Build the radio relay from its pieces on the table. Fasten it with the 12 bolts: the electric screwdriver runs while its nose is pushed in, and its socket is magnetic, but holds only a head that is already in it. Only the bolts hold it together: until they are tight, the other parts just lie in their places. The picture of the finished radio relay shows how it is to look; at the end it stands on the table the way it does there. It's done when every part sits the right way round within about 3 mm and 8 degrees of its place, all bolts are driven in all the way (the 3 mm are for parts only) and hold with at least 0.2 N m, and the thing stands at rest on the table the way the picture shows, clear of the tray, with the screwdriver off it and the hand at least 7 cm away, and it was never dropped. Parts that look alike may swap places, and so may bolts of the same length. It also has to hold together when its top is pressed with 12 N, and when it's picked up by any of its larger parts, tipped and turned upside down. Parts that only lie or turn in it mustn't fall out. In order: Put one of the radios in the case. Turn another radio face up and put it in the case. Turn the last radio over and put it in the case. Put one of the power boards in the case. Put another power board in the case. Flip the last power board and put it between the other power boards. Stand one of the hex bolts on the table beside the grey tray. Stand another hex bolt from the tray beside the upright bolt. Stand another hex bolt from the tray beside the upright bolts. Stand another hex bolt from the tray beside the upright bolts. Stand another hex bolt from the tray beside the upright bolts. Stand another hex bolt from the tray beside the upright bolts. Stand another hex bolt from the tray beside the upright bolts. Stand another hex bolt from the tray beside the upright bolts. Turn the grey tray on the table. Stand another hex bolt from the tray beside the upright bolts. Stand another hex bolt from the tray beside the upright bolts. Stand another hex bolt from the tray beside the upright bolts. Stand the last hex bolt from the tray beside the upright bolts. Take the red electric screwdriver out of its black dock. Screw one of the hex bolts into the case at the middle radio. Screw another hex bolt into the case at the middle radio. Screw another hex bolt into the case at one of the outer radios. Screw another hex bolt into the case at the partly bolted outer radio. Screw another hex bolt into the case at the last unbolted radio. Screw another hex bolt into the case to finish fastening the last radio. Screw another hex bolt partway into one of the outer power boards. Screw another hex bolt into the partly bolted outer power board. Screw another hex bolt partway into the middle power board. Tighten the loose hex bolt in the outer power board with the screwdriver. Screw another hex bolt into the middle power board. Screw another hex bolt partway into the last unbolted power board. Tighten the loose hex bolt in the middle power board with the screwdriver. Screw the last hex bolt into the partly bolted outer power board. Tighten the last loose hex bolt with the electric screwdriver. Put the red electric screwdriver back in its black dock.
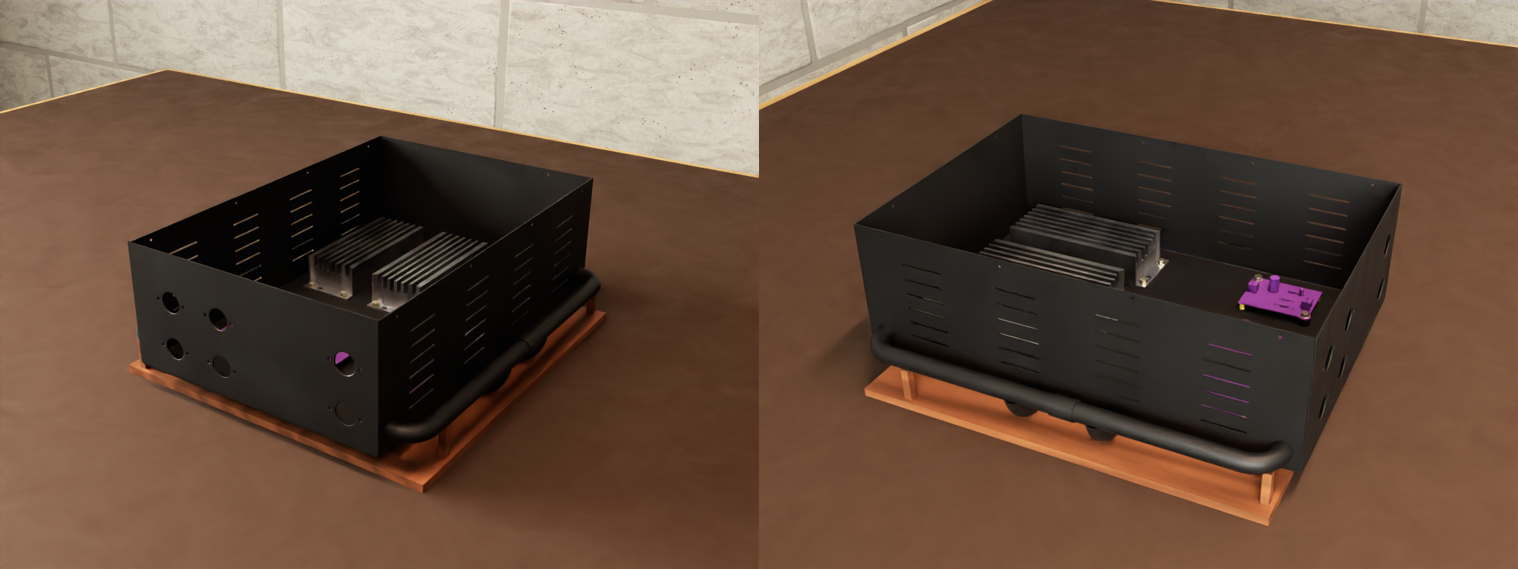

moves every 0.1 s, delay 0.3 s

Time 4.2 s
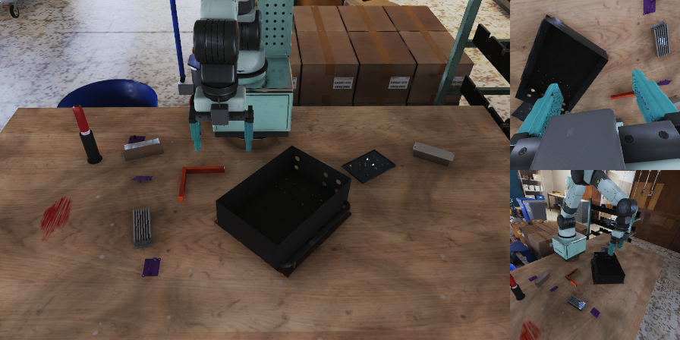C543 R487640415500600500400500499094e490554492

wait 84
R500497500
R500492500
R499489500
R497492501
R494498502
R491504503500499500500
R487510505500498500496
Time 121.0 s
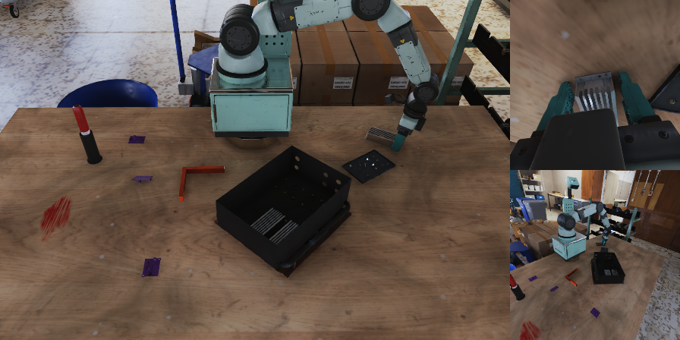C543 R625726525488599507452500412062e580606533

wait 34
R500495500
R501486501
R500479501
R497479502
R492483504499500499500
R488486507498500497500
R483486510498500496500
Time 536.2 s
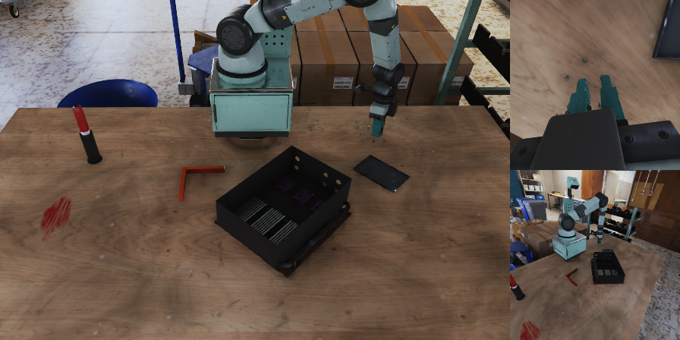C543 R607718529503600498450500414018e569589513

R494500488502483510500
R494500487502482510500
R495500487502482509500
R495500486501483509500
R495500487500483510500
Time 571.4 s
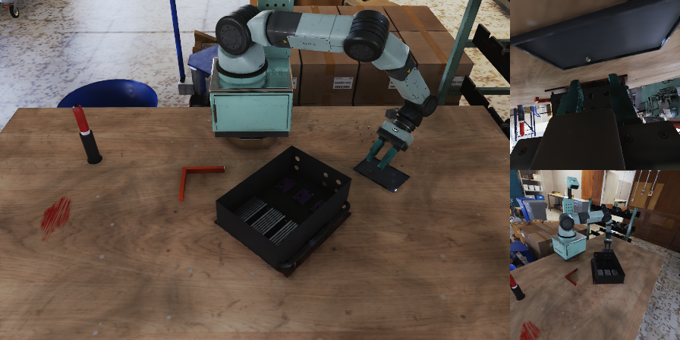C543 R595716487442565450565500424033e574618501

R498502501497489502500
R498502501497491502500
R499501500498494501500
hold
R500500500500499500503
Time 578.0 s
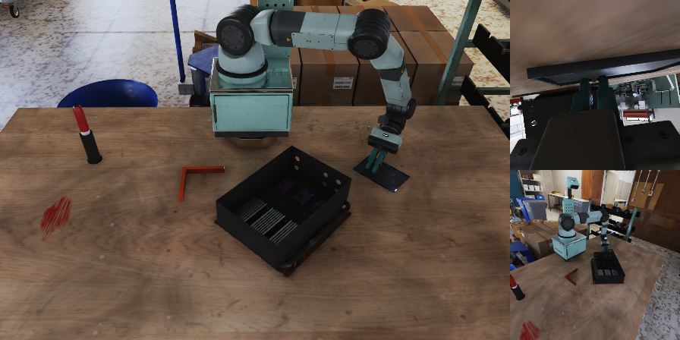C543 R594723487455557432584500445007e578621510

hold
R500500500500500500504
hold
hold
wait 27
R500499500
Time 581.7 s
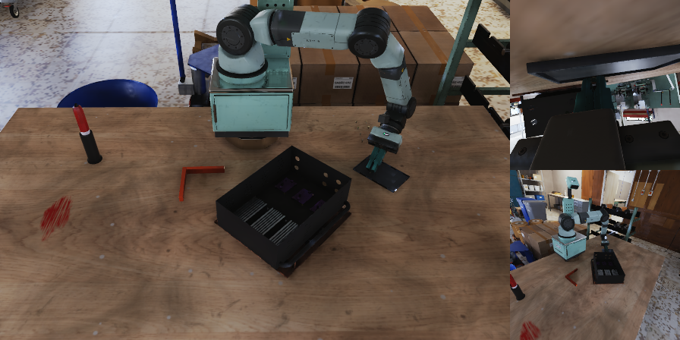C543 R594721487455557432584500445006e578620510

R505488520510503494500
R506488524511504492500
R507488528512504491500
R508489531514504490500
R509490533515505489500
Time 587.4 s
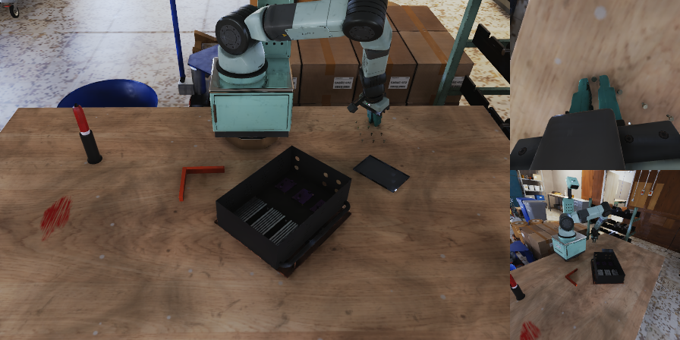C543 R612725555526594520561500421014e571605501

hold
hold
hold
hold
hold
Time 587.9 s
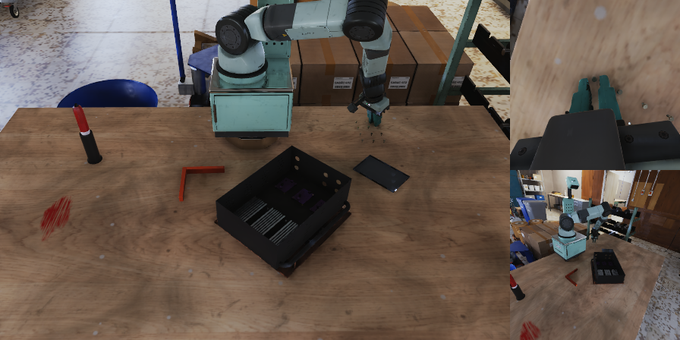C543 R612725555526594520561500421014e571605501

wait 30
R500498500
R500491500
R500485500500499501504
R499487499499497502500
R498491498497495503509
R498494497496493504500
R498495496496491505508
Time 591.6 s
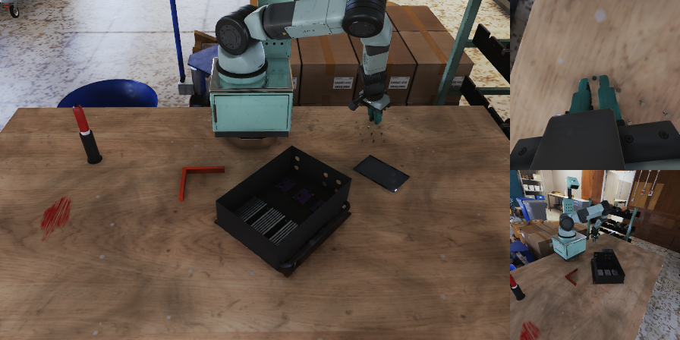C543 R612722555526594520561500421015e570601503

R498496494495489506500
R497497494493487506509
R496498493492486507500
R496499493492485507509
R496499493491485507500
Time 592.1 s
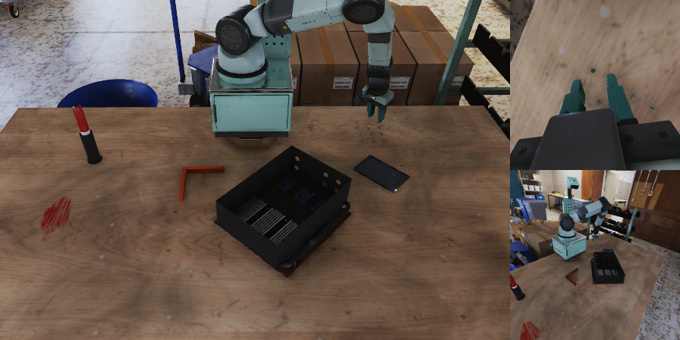C543 R611719553516597517571500430031e570596507

R496499493490485506509
R496498493490485505500
R496499492490485505510
R496499492490485504500
R495500493490485504509
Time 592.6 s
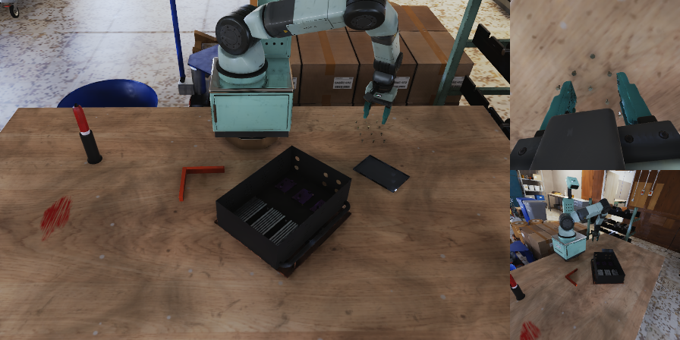C543 R609718550502600504587500451059e571599506

R496499493489485503500
R496499493489485502508
R496499493489486502500
R496499494490487502505
R496499495491489501500
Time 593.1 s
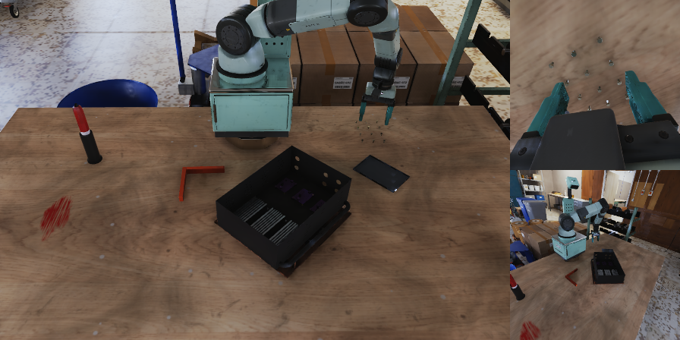C543 R607717546496599486597500476078e574599512

R497499495493491500503
R498499496495493500500
R499499497496495500500
hold
hold
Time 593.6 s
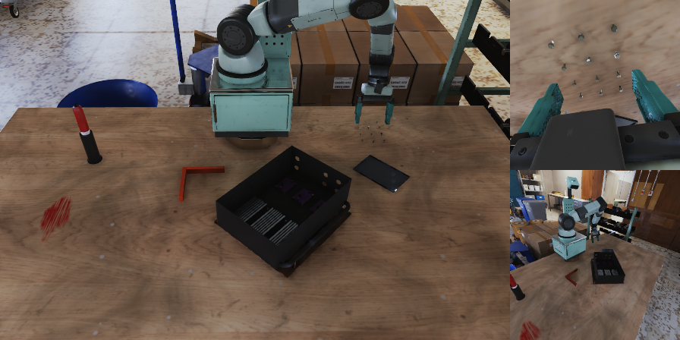C543 R605717543499595469600500497094e575598520

hold
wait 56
R500498500
R500489500
R500479500
R499474498
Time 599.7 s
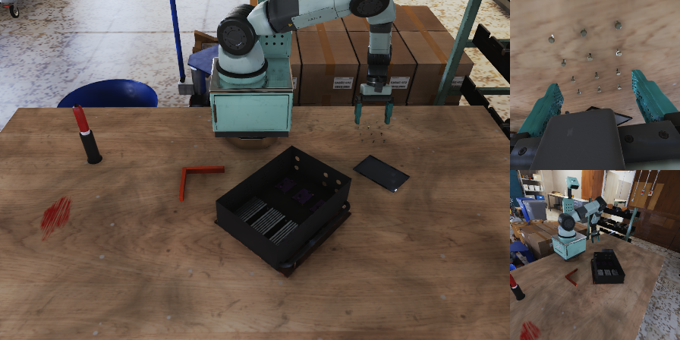C543 R605716542500594466600500501094e575597522

R498475495500502500500e489483491
R496477489501505500500
R494481483501507500494
R493486476501510500500
R492490470501513501494
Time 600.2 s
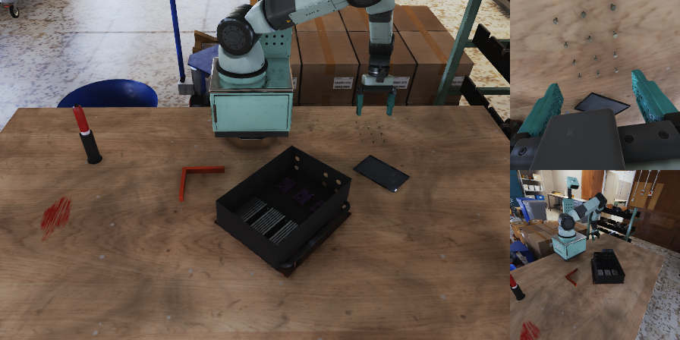C543 R605706541500594466600500499094e572590520

R490492462501516500500
R487494457501518500495
R486494453501519500500
R485494452502520500495
R485494452502520499500
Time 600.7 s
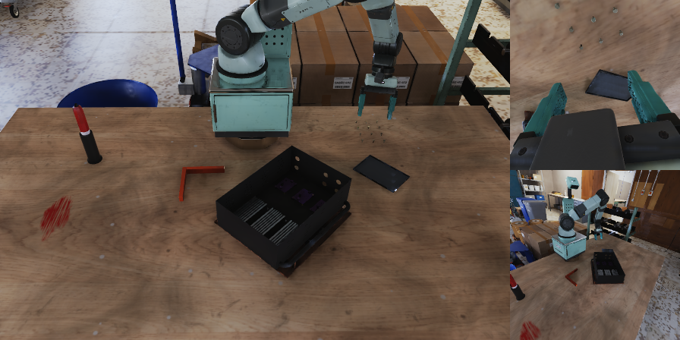C543 R600700526493595469598500478079e564583510

R484494452501520499495
R484494452501520499500e476496473
R483493450501520500495
R483493450501520500500
R484494452501520499496
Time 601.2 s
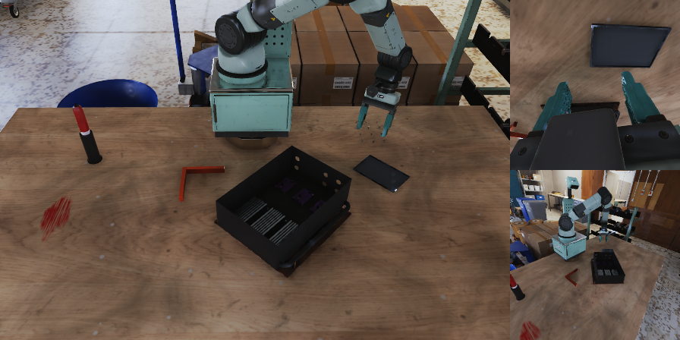C543 R592697502484596475584500446069e554579497

R483495453501521498500
R482495453501520499497
R478494455501520499500
R474494459500520499500
R468494464500520498500
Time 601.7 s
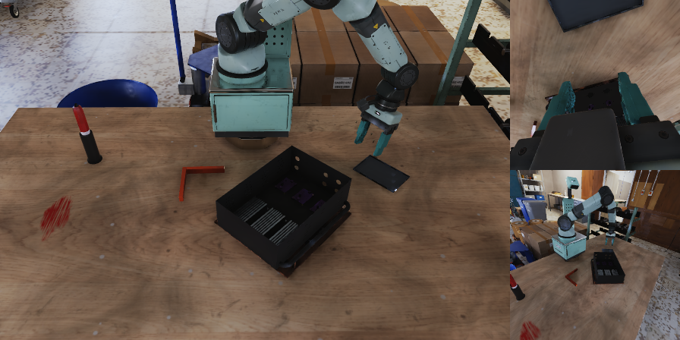C543 R584693477479596485559500419056e541578485

R464494469500520498500
R457494471501520499500
R456494474501520499500
R454494473500520499500e465492492
R456494475500520499500
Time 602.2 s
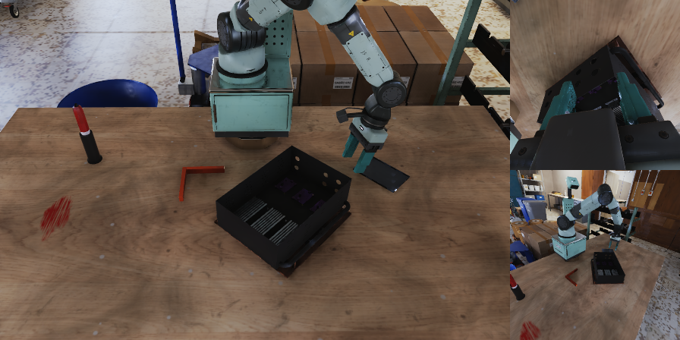C543 R568690458477597493527500404057e528575478

R455494473500520499500
R456495473500520498500
R455496471500520498500
R455496471499520499500
R455495471499520499500
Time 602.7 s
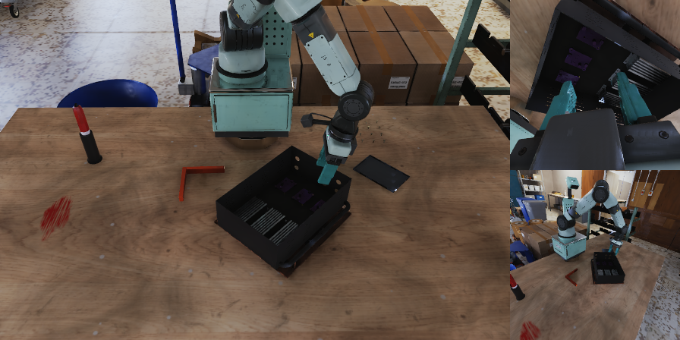C543 R545687445479598502492500400057e511571474

R457494474499520499500
R455494476499520499500
R454495478499520499500
R452495484499520498500
R452495491499520498500
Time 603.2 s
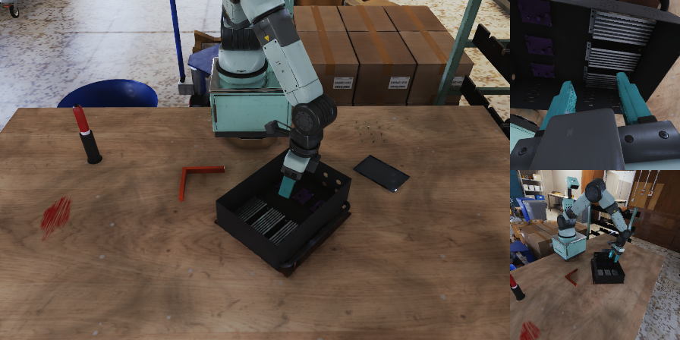C543 R522685431483598508457500410057e497571472

R450494498499520499500
R447494503499520499500
R447494507499520499500e471492513
R448494508499520499500
R448494509499520500500
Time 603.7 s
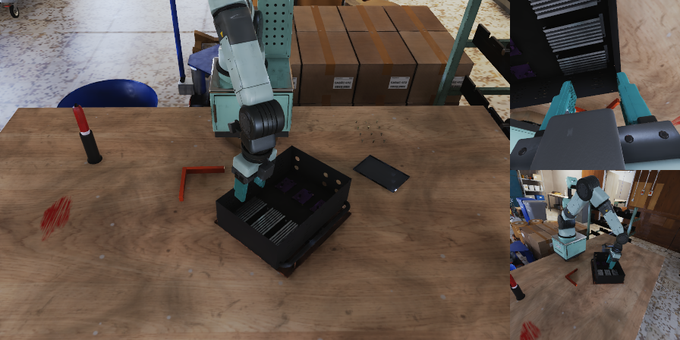C543 R497682425489599511428500430057e484569474

R448494509499520500500
R447494510499520500500
R447495511499520499500
R447495510498520499500
R448495508498520500500
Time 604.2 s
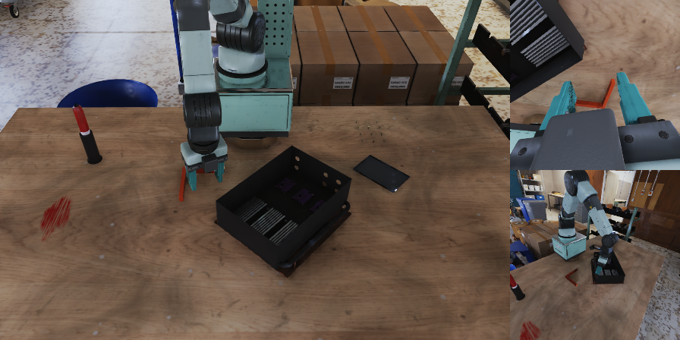C543 R470679430495599512408500460057e471565481

R447494508498520500500
R448493510499520500500
R449493514499520500500
R453494517499520501500
R455494523498520501500
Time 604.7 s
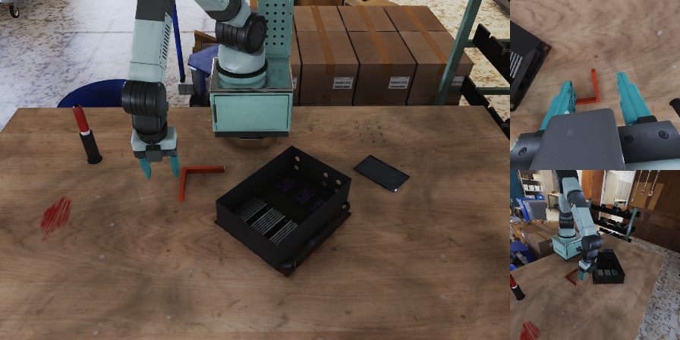C543 R443676435500600510400500495057e460564488

R457494529498520500500e484495521
R461495535498520500500
R464495540499520501500
R467495542499520501500
R467495542499520501500
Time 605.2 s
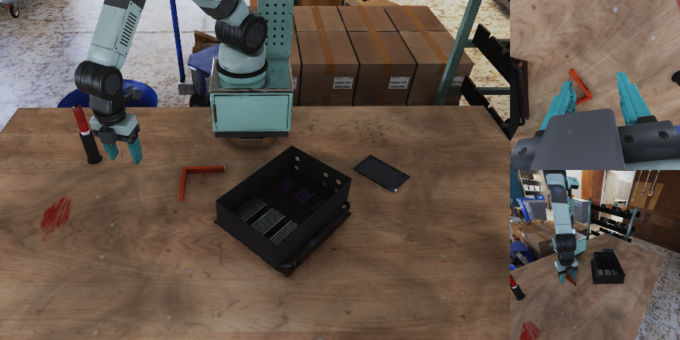C543 R420673446503600507405501530057e451563496

R465494543499520501500
R464494544499520501500
R465495544499520501500
R465495544499520501500
R465494541499520501500
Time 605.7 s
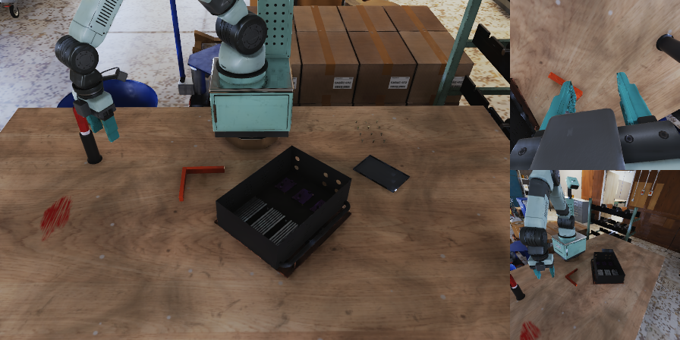C543 R402670468503600504421500562057e447559507

R463492542499520502500
R465493541500519502500
R468495540500518501500
R473497535500516501500
R477497529500513501500e491503513
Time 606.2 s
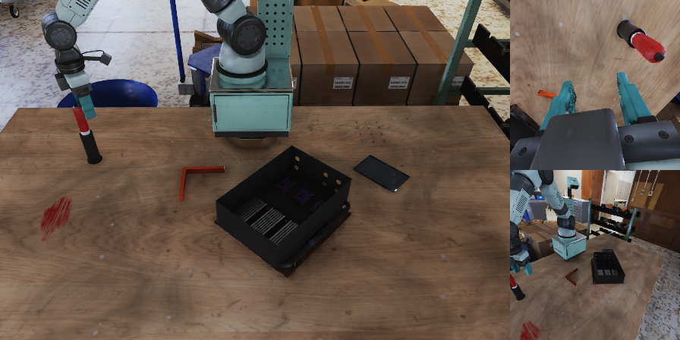C543 R384667490501600501448500585057e442559516

R482498522500510501500
R487499516500508501500
R493499508
hold
hold
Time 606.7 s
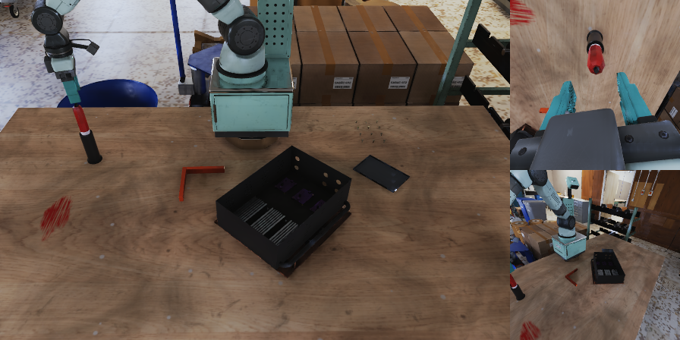C543 R372665505500600500470500595057e437560523

hold
R500500500
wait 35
R500500500500500500496
R500502499500498500500
R500506498500494500493
R501509497500491500493
R501510497500489500495
R501510498500489500500
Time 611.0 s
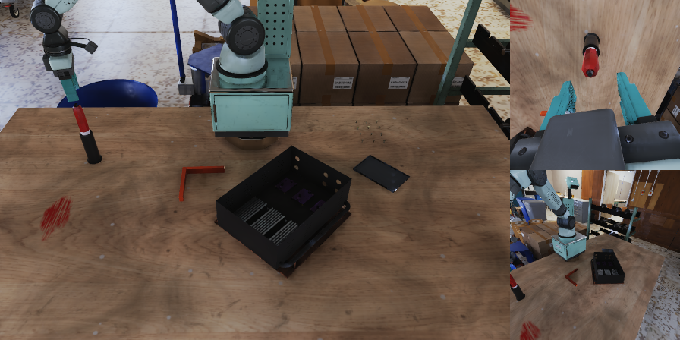C543 R371665506500600500471500596054e436561523

R500510498500491500500
R500512498500494500500
R500517499500496500500
R501524500
R501531500
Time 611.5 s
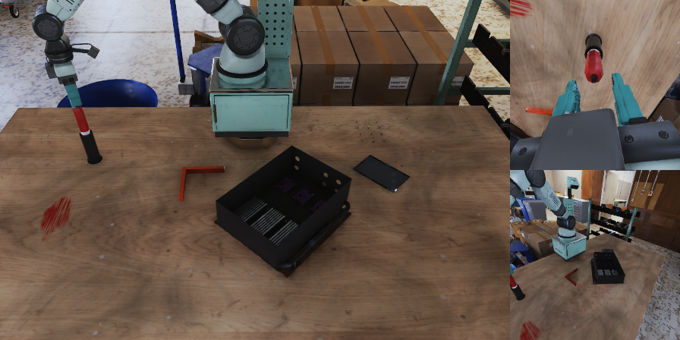C543 R371670505500600500455500589045e434563523

R500534499
R500534499
R500529499
R500523499
R499514499
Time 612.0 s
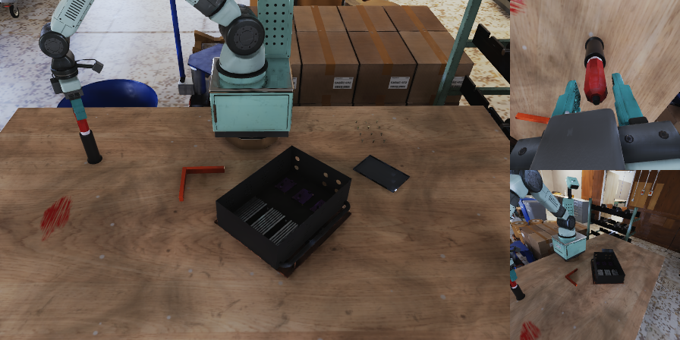C543 R371683505500600500452500588045e428569522

R499507500
hold
hold
hold
R500500500500500500460
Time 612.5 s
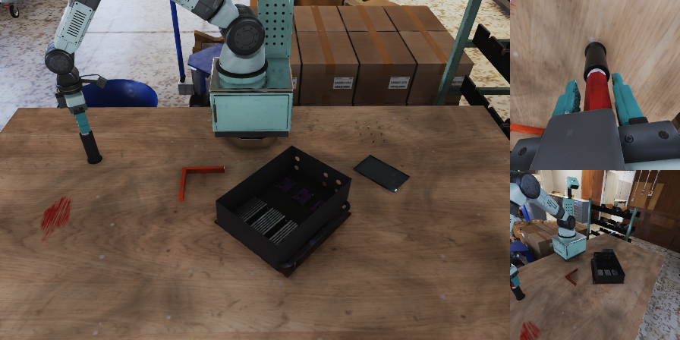C543 R371693504500600500452500588045e424574520

R500500500500500500460
R500500500500500500460
R500500500500500500461
R501500498
hold
hold
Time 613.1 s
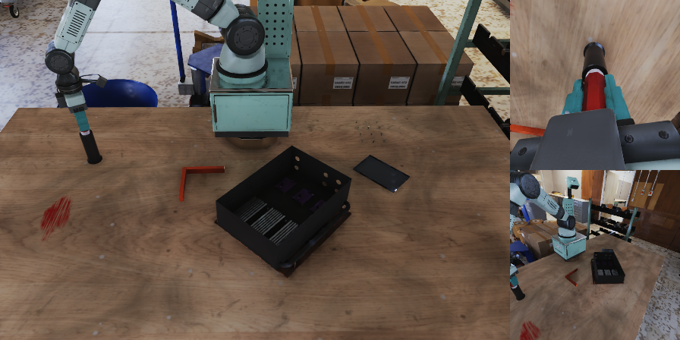C543 R371693505500600500452499588027e424574520

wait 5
R501499498
R501493499
R501485499
R500474500
R499466501
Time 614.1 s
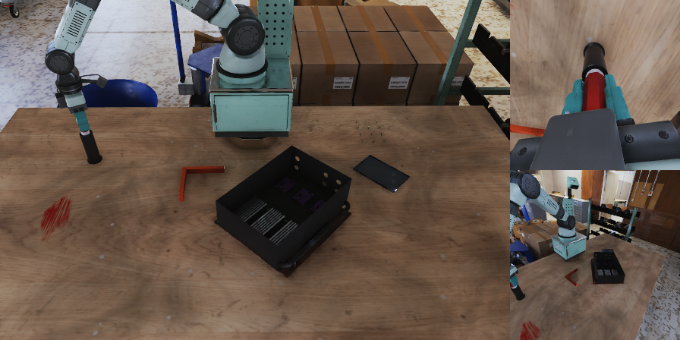C543 R371693505499600501452499588027e424574520

R500460500
R500456499
R500459499
R500465500
R501473500
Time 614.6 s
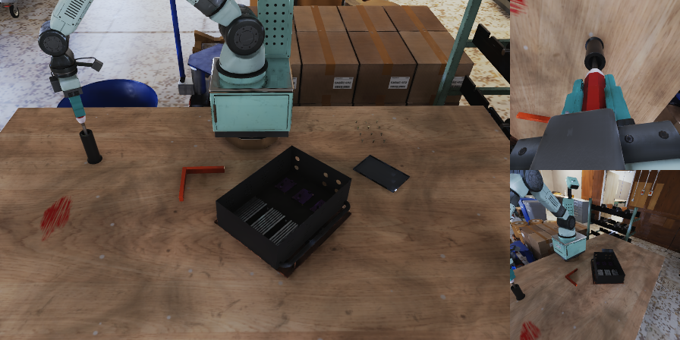C543 R371678505500600500452500588027e430567522

R501480500
R500489500
R500496500
hold
hold
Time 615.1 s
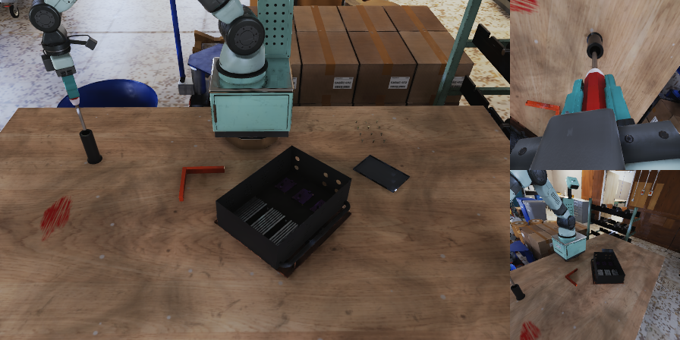C543 R372663504500600500452500588027e437560524

R500499500
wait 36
R500499500
R501494499
R503490497500499500500
R506490492500498500500
R510494488500498500500
R515496481500497500500
R520496475500496500500
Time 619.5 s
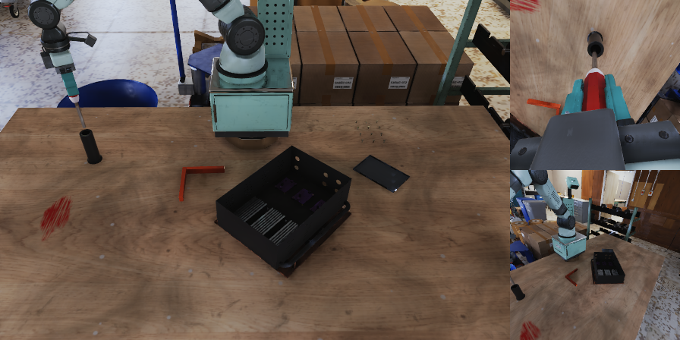C543 R372661504500600500452500588027e439559524

R526496469500495500500
R531496464500494500500
R535497459500493499500
R536498456499493499500e514495489
R538498454499492500500
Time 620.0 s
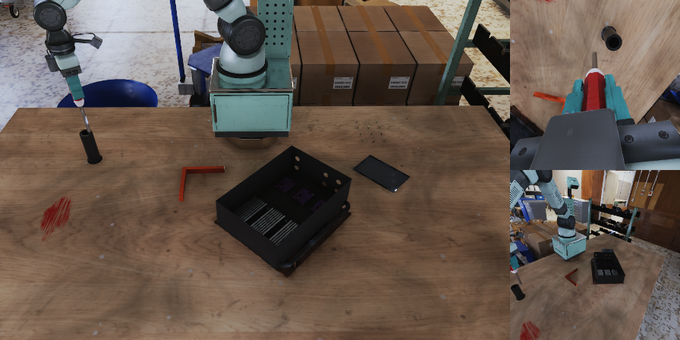C543 R380659494499600500447499584027e444556520

R538497455500493500500
R538497453500493500500
R536497455500493500500
R538497455500492500500
R539498457500492500500
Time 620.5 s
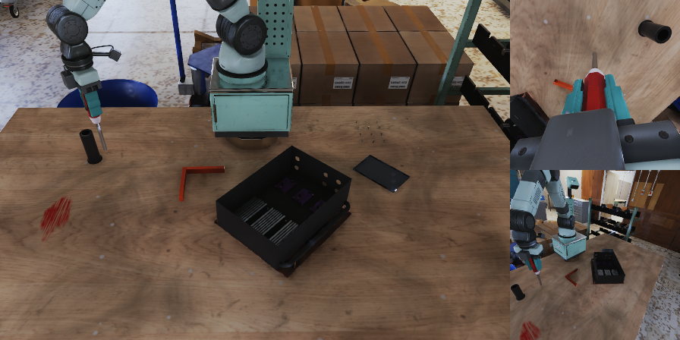C543 R399658471500600500436500577027e452554514

R541498460500493499500
R544497464499492499500
R547497469499492500500
R550499474500492500500
R553501481500493500500
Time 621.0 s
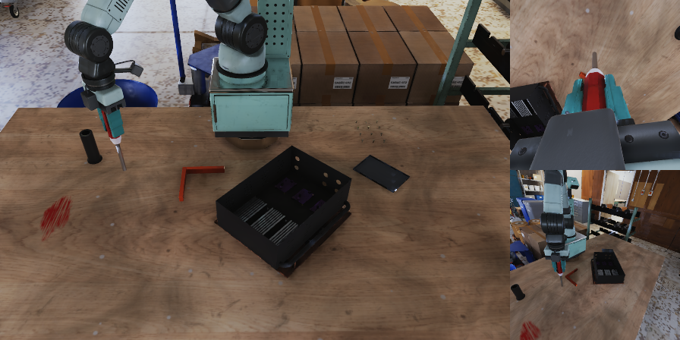C543 R419657449500600500427500568027e459554505

R557502485500492500500e517496497
R557500488500492500500
R557499488500492500500
R559497489500492500500
R558498490500493500500
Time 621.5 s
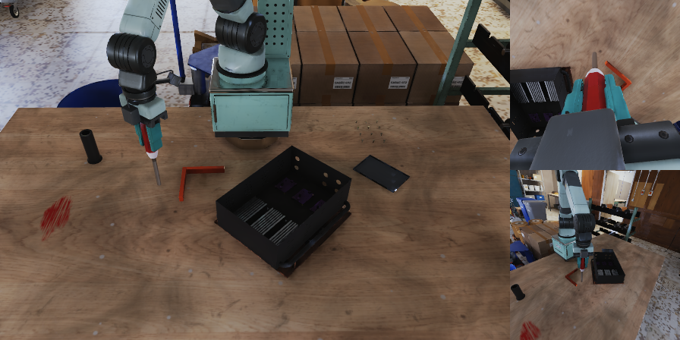C543 R445657436500600500418500557027e468553500

R558498490500493499500
R557499489500492499500
R559499490500492500500
R560500493500492500500
R559500499500492500500
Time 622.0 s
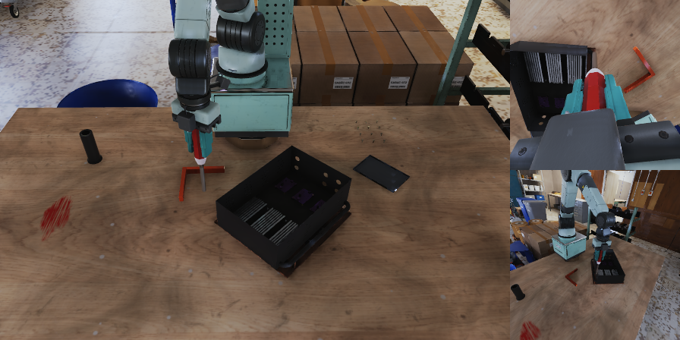C543 R474656431500600500411500546027e478552498

R556499506500492499500
R555499513500492499500
R555500518500492500500
R553500523500492500500
R550499527500492500500
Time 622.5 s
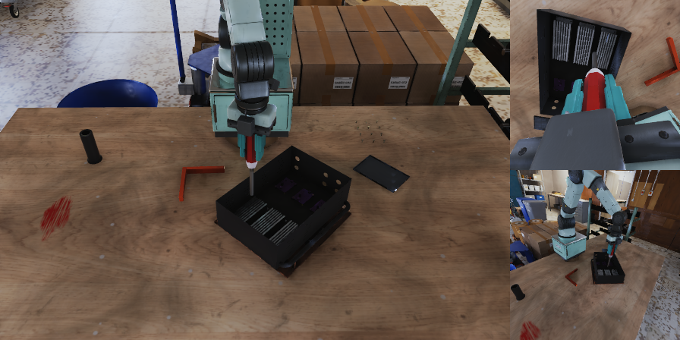C543 R504656429500600500405500532027e488552495

R549499529500492499500
R549499529500492500500e514498506
R550499528500492500500
R551499529500492500500
R553500529500491499500
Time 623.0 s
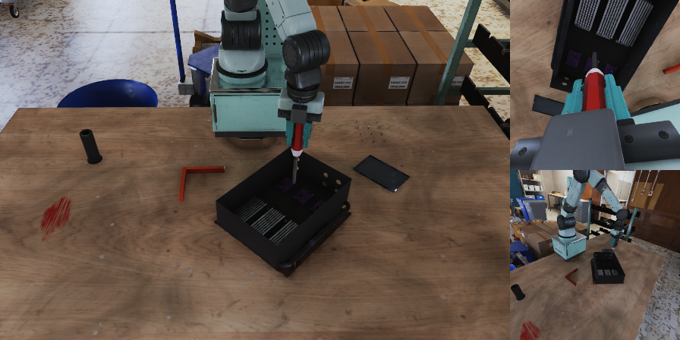C543 R531656440500600499402500519027e498550499

R552501528500492500500
R552503531500492500500
R548506536500492500500
R539510540500491499500
R533513545500491499500
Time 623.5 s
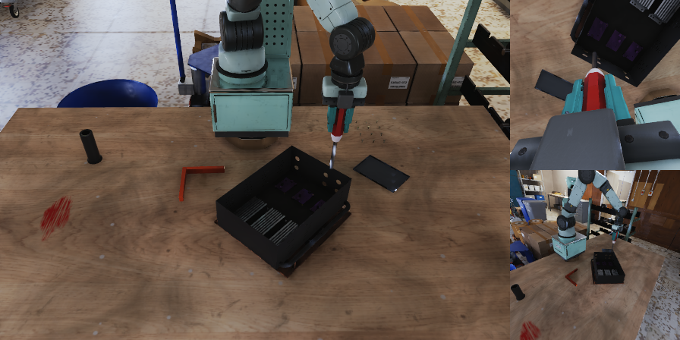C543 R557657455500600499400500504027e507551500

R526516547500492500500
R523519549500492500500
R521520549501492500500
R520520549501492500500
R520520550500493500500
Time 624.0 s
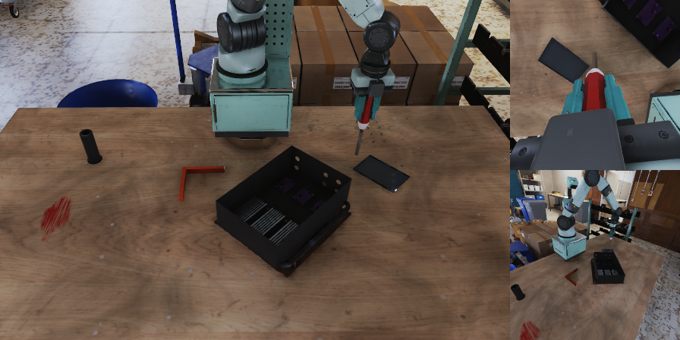C543 R577662476500600499401500489027e519552502

R520521551500492500500
R520520550500492500500
R520520551500492500500e529512510
R518518546500493499500
R516517541501494499500
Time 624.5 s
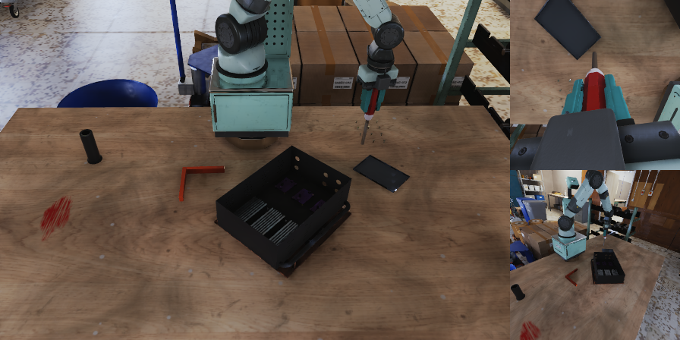C543 R587673501500600499403500476027e531555507

R513516534501495500500
R510516528500496500500
R508515520500497500500
R506516513500498500500
R503516506
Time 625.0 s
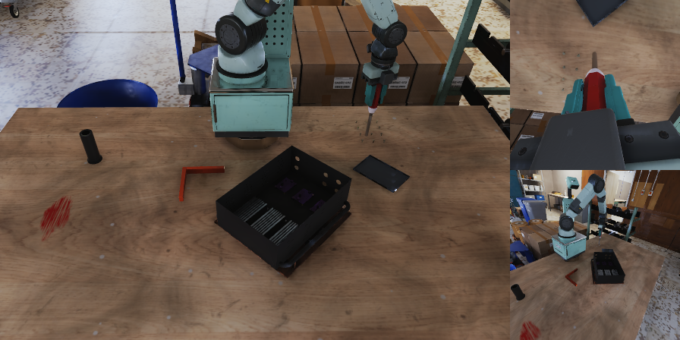C543 R596683524500600500407500464027e545561513

R501516502
R500510500
R500503500
hold
hold
